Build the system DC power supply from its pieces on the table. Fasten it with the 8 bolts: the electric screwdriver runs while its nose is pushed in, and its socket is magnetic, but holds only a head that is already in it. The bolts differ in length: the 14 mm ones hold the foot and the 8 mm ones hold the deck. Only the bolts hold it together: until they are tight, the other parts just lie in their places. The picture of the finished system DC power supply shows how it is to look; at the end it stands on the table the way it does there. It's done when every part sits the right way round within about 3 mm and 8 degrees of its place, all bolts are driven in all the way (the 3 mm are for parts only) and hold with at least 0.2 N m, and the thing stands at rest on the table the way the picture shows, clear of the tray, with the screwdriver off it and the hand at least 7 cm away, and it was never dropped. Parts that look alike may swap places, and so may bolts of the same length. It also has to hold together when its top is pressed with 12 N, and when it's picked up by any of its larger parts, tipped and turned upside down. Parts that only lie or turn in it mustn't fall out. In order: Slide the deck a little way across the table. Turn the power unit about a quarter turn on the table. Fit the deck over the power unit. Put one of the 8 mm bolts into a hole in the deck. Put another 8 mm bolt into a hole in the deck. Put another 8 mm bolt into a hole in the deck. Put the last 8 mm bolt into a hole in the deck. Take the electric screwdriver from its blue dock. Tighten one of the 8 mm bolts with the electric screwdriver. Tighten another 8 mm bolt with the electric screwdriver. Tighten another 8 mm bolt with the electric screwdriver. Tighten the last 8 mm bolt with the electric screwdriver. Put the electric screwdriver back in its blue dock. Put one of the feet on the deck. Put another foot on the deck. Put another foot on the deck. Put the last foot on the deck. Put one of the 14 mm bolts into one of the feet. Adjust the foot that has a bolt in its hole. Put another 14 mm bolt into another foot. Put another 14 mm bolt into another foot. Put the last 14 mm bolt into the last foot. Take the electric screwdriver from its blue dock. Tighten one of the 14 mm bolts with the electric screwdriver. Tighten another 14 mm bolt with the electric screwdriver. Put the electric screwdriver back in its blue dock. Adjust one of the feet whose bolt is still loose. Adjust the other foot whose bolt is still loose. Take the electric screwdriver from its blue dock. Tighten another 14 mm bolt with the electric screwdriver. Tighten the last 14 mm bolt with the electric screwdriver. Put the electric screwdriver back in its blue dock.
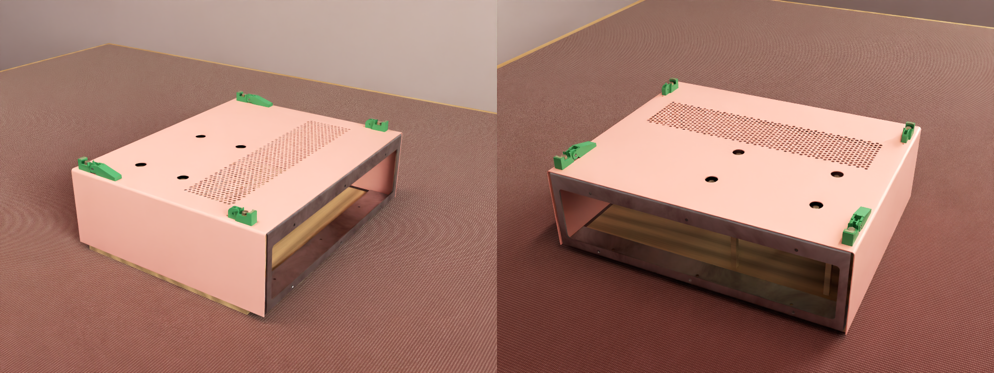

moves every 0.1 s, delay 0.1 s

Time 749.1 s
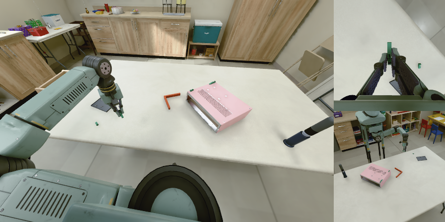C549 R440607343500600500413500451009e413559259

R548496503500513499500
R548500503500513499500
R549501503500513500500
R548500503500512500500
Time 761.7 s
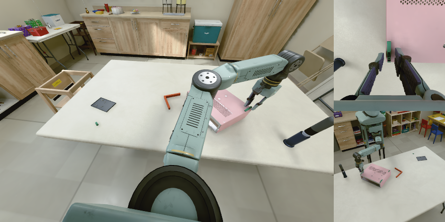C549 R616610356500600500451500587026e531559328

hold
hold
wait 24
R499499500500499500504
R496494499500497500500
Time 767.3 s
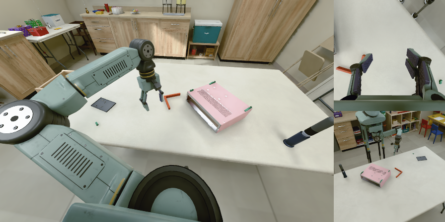C549 R475599348510599490423501436085e420553280

R449500496499483500500
R450499496499483500503
R448500497498483500506
R448501498499483500500
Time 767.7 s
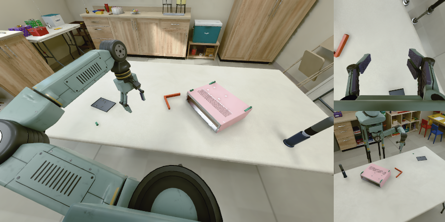C549 R452598346514599491443500418091e416554267

R450501498499483499500
R450501497499483499503
R450501497500483499505
R450501497500483500500
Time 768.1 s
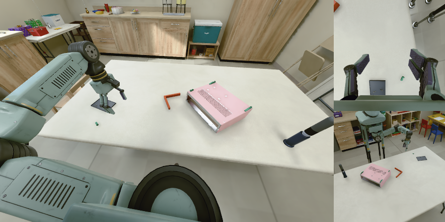C549 R430599345518598494466501406096e414556260

R451501497500483500500
R450502498500482499500e499499494
R450505499500481499504
R453514499500481499500
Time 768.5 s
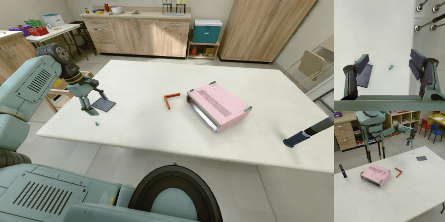C549 R408600344521598499493500400100e413556257

R457524498500481499500
R464534498500480500500
R474539499500482500500
R480540499500484499500
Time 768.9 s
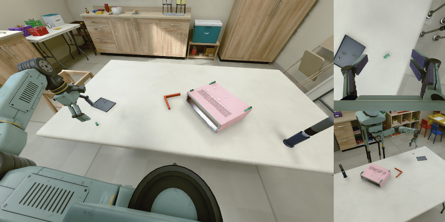C549 R392614343523597505522500403100e411564257

R484534500501487500500
R489526500501490500500
R494516500500494500500
R497507501
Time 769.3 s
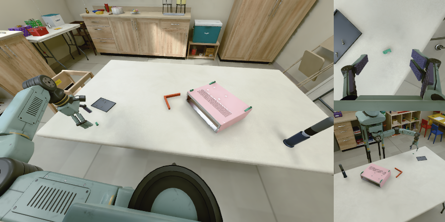C549 R386625343523597509537500407100e411570255

R499503501500499500500
hold
hold
R501499500
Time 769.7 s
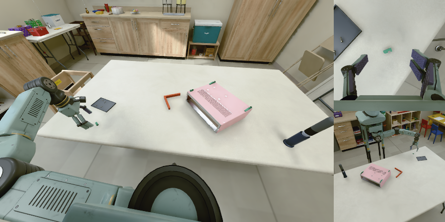C549 R386626343523597509538500408100e411570256

hold
hold
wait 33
R500500500500499500503
R500500500500494501500
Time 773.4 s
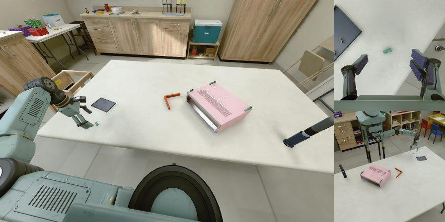C549 R386626343523597509538500408100e411570255

R500500500499487501494
R500501501499479501500
R500502501498473501488
R500502501498471501500
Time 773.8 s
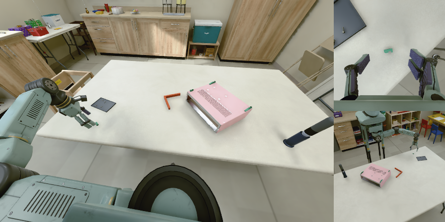C549 R386627343518598513564499423088e410569252

R500501501498469501495
R500501501498469501500
R500502501499469501496
R500502500499470501500
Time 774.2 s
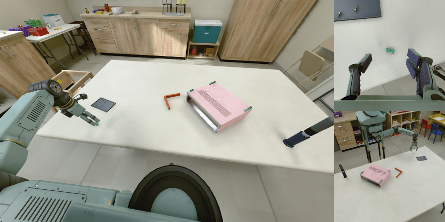C549 R386627344509598517592499461079e410566248

R500501500498470501496
R500501501498470500500
R500502501498470500496
R501502500498469500500
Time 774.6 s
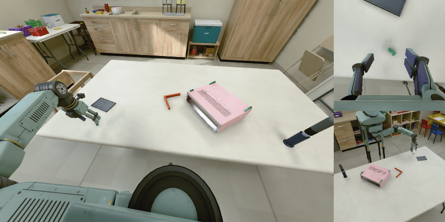C549 R386628344500599516600499507070e411562247

R501501501498470499495
R500501501498470499500
R500502500498470499496
R501502500498469499500
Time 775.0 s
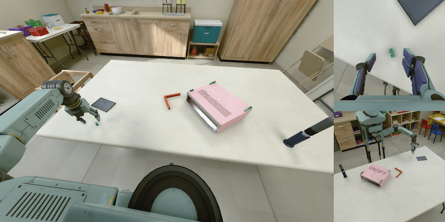C549 R387629344495599511586498551061e412558250

R501501500498469499497
R501501500498470498500
R500502500499469498497
R500502501499469498500
